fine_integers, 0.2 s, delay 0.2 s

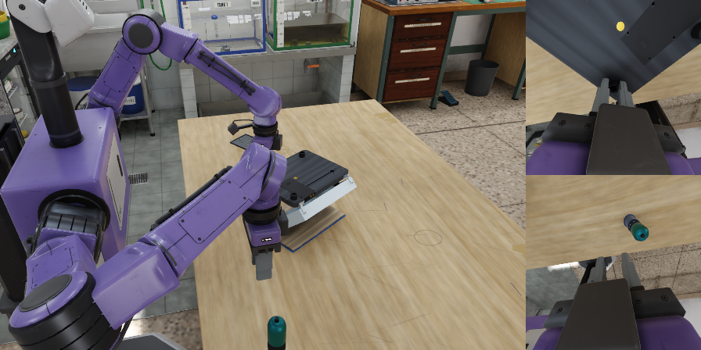R 401 -298 263, 0 1 -100, 0 -100 -1, 30. L 507 141 186, 0 0 -100, -45 -89 0, 18. Base. Camera 292 -844 827, 17 82 -55, 98 -22 -1
40138,-29786,26279,-31358,-30,-27,2970,50696,14143,18631,-30531,7319,61,1764,0,0,0

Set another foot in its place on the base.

40128,-29787,26281,-31360,-30,-27,2970,50666,14126,18620,-30531,7324,73,3264,0,-1,0
